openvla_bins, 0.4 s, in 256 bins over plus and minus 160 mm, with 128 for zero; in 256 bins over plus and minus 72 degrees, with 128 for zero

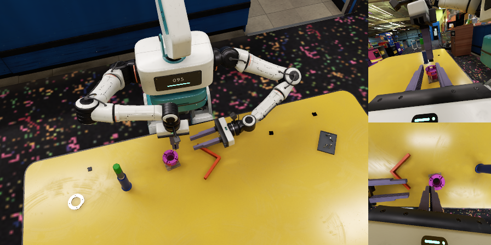R -38 102 1405, 6 54 84, -99 12 -1, 4. L 46 90 1422, -94 34 -2, -29 -78 55, 39. Base. Camera 1379, -5 -54 -84

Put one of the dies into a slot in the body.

118 134 153 131 149 161 0 195 114 146 132 156 112 73 128 128 128
